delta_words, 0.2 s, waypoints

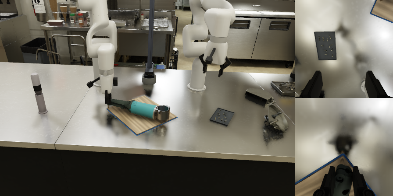R -202 604 1090, 0 100 0, -5 0 100, 29. L 338 415 1052, 0 100 0, -84 0 55, 70. Camera 674, 1 48 88, 100 -3 0

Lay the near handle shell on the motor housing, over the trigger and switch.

R right 1 down 1 close 29 L right 0
